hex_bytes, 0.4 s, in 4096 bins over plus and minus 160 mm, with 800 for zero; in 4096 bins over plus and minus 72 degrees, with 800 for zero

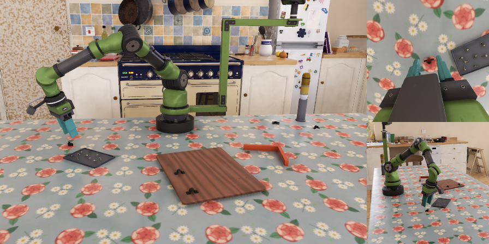R -419 378 1047, 20 96 20, 71 0 -71, 44. Camera 433, 0 31 95, 100 -1 0

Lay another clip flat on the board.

7D880183F8048007F2895
